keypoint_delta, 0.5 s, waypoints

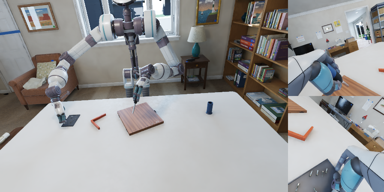R -687 731 987, 0 100 -1, 37 0 -93, 0, tips 24 44 133, 27 72 135, 9 55 93. L -104 580 1005, -32 88 -36, 5 39 92, 21, tips 22 -36 153, 34 -79 154, 9 -76 154. Base. Camera 760, -4 49 87, 100 9 0

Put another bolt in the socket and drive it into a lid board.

R507501495502501500506500502t501500500i500500500m500500500 L500499500500495487501507515t505469489i496520493m500510495
